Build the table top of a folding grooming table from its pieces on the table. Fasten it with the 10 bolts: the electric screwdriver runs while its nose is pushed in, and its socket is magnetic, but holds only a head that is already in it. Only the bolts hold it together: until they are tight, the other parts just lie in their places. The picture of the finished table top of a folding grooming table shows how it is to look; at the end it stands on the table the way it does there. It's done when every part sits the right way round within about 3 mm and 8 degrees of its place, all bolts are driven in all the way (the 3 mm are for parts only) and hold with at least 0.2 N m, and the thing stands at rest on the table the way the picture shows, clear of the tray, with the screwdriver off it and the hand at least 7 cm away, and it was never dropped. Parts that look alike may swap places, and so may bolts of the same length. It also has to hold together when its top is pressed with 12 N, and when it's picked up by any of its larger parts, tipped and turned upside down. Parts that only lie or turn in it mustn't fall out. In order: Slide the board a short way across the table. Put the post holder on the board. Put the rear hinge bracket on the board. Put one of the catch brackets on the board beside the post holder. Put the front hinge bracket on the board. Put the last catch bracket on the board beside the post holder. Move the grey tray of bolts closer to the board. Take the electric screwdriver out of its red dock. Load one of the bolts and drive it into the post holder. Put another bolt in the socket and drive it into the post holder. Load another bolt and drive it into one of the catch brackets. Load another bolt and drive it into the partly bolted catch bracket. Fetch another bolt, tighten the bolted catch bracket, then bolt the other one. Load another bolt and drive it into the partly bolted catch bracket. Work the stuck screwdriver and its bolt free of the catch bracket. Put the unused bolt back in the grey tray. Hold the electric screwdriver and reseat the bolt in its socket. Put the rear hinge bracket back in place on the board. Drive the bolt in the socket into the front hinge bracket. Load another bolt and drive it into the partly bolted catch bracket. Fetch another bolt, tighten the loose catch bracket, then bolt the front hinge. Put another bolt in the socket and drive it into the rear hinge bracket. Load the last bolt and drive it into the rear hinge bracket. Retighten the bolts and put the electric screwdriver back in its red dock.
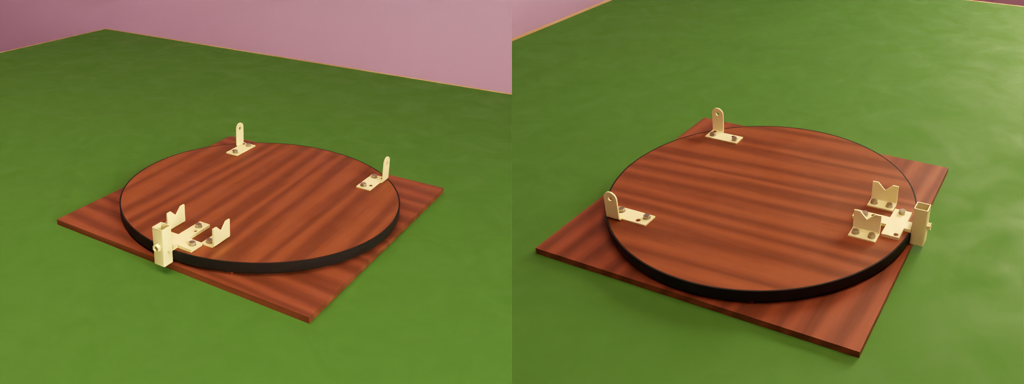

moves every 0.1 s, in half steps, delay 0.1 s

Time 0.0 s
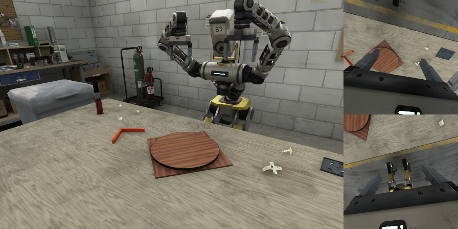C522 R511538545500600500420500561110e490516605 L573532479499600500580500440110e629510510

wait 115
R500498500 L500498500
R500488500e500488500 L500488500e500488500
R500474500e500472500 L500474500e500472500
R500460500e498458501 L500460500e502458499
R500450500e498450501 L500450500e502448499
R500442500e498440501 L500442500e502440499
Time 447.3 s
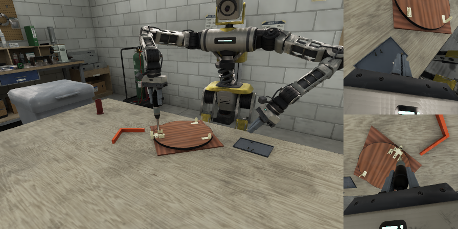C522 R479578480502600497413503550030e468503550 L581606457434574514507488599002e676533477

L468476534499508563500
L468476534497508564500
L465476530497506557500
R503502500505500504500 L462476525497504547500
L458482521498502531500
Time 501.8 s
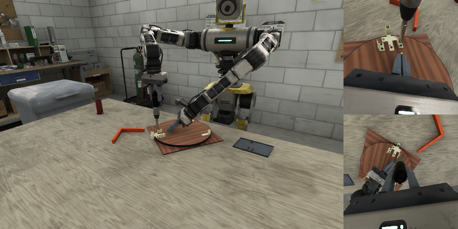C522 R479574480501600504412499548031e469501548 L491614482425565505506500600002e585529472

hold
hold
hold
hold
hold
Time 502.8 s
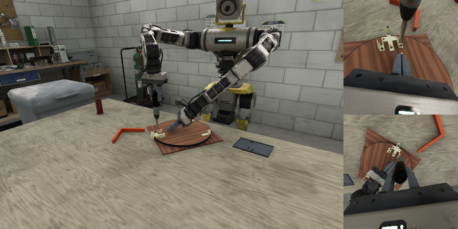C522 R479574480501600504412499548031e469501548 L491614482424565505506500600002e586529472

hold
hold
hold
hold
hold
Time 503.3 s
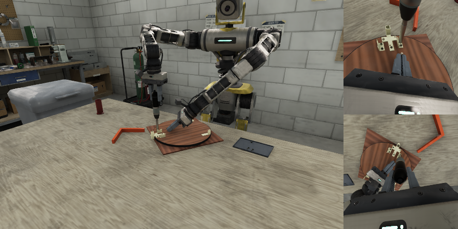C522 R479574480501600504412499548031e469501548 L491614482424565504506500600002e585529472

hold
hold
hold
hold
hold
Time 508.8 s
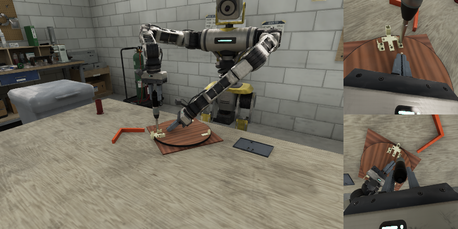C522 R478573481501600502412500548031e468501550 L491614482424565505506500600002e585530472

R500482500489500498500
R500482500 L508520501
R500482500488500497500
hold
R500484500486500498500
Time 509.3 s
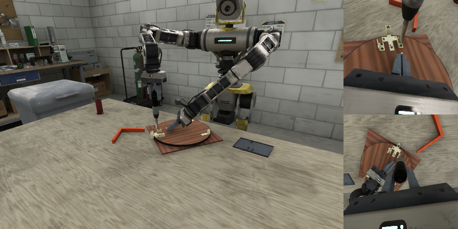C522 R478573482501600500412501548031e467501551 L491614482424565505507500600002e585530472

R501482502
R501484502488500497500
R501484502
R501484502488500497500
hold
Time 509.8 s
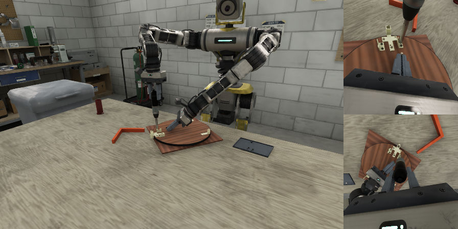C522 R478573483501600498412502547031e466501553 L491614482424565505507500600002e585529472

R501486502489500495500
R502486503488500494500
R501486504
R501486504489500495500
R501486504489500495500
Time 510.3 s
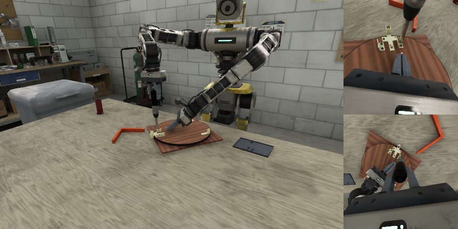C522 R477573483501600495412504547031e465501555 L491614482424565505507500600002e586529472

R501486504
R499486506488500494500
R499488506
R499488506
R500498500500500500500 L500500500500500500500
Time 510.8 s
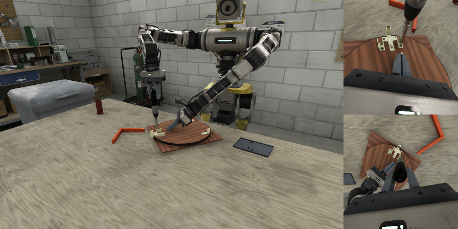C522 R477573484502600493412505547031e464501557 L491613482424565505507500600002e586529472

hold
hold
hold
hold
L501504502
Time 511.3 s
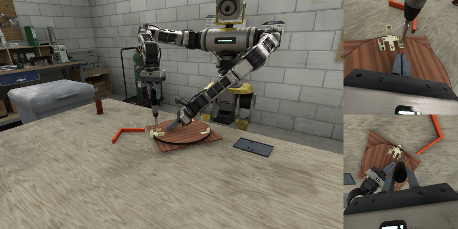C522 R477572484501600494412504547031e465500556 L490613482424564505507500600002e586529472

hold
hold
hold
R501500502496500498500
hold
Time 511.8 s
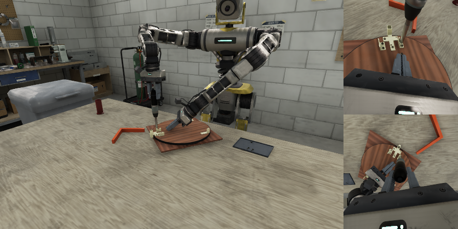C522 R477572484501600495412503547031e465500556 L490613482424564505507500600002e586529472

hold
hold
hold
hold
hold
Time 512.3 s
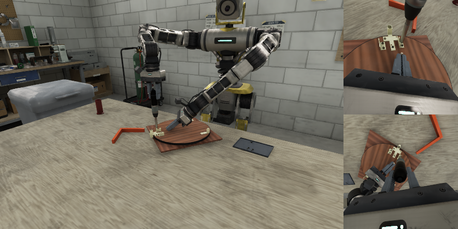C522 R477572484501600496412503547031e465500555 L491613482424564505507500600002e586529472

hold
hold
hold
hold
hold
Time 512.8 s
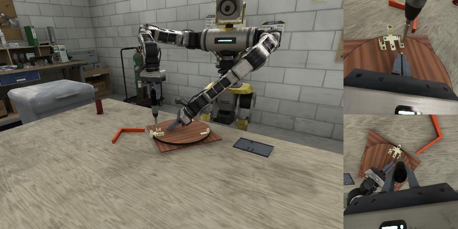C522 R477572484501600496412503547031e465500555 L491613482424564505507500600002e586529472

hold
hold
hold
hold
hold
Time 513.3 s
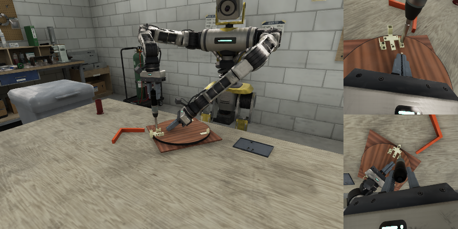C522 R477573484501600496412503547031e465500555 L491613482424565505507500600002e586529472

hold
hold
hold
hold
hold
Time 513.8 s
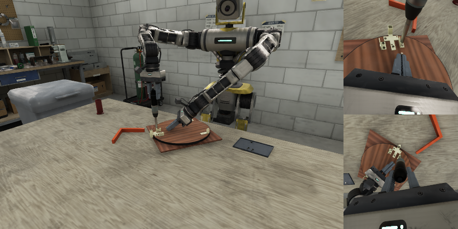C522 R477573484501600496412503547031e465500555 L491613482424565505507500600002e586529472

hold
hold
hold
hold
hold
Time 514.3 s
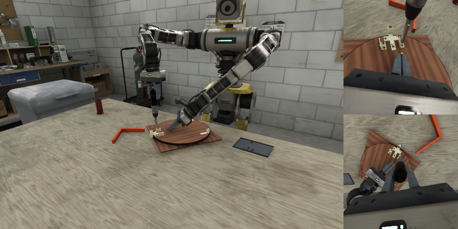C522 R477573484501600496412503547031e465500555 L491613482424565505507500600002e586529472

hold
hold
hold
hold
hold
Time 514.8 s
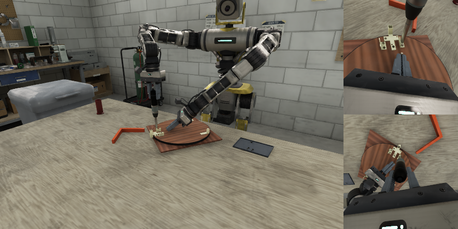C522 R477573484501600496412503547031e465500555 L491613482424565505507500600002e586529472

hold
hold
hold
hold
hold
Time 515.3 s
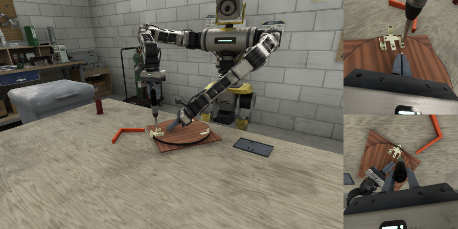C522 R477573484501600496412503547031e465500555 L491613482424565505507500600002e586529472

hold
hold
hold
hold
hold
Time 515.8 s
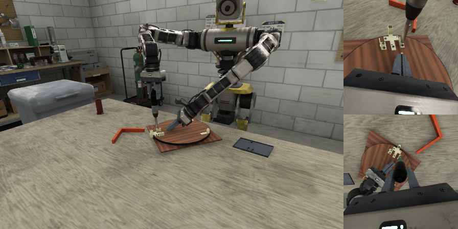C522 R477573484501600496412503547031e465500555 L491613482424565505507500600002e586529472

hold
hold
hold
hold
hold
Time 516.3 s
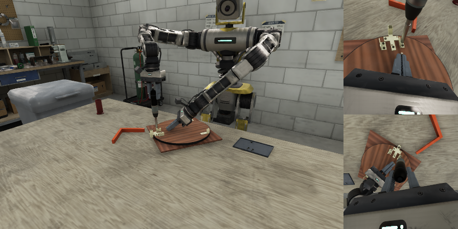C522 R477573484501600496412503547031e465500555 L491613482424565505507500600002e586529472

hold
hold
hold
hold
hold
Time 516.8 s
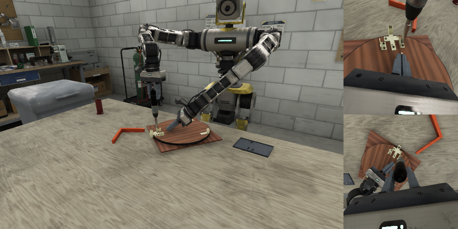C522 R477573484501600496412503547031e465500555 L491613482424565505507500600002e586529472

hold
hold
hold
hold
hold
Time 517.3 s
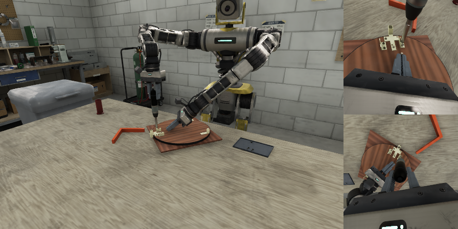C522 R477573484501600496412503547031e465500555 L491613482424565505507500600002e586529472

hold
hold
hold
hold
hold
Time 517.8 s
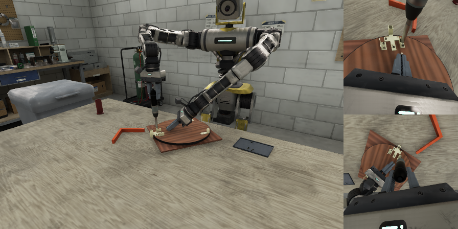C522 R477573484501600496412502547031e465500555 L491613482424565505507500600002e586529472

hold
hold
hold
hold
hold
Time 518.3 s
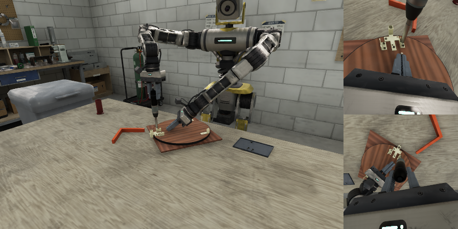C522 R477573484501600496412502547031e465500555 L491614482424565505507500600002e586529472

hold
hold
hold
hold
hold
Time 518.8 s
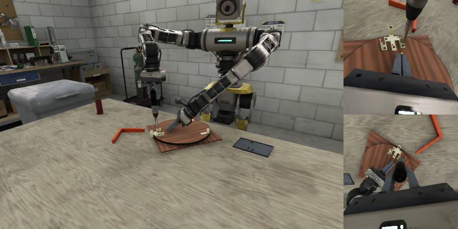C522 R477573484501600496412502547031e465500555 L491614482424565505507500600002e586529472

hold
hold
R501500502
hold
R500498500
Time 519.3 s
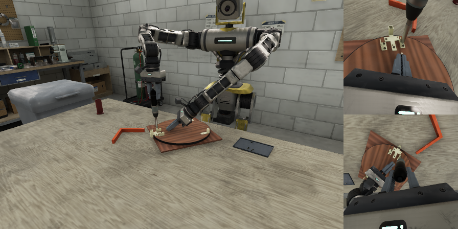C522 R477573484500600495412503547031e465500556 L491614482424565505507500600002e586529472

hold
hold
hold
hold
hold
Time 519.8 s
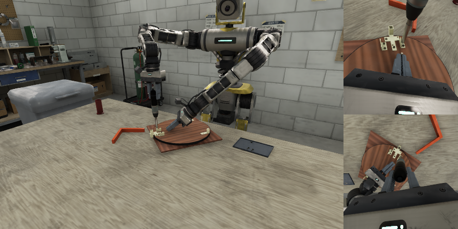C522 R477573484501600495412503547031e465500556 L491613482424565505507500600002e586529472

hold
hold
hold
hold
hold
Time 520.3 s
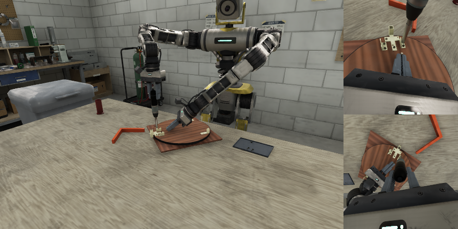C522 R477573484501600496412503547031e465500556 L491613482424565505507500600002e586529472

hold
R502498499
R503500498494500499500
R502500496
R501502494497502500500
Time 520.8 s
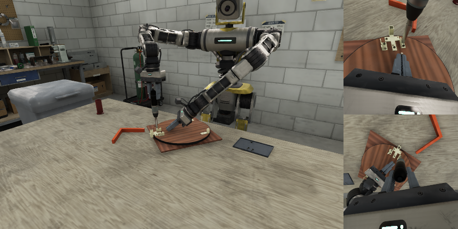C522 R477573484500600496412502547031e465500555 L491614482424565505507500600002e586529472

R502502493
R502502493498500501500
R501502494
R501502494496500501500
R502504496497500502500
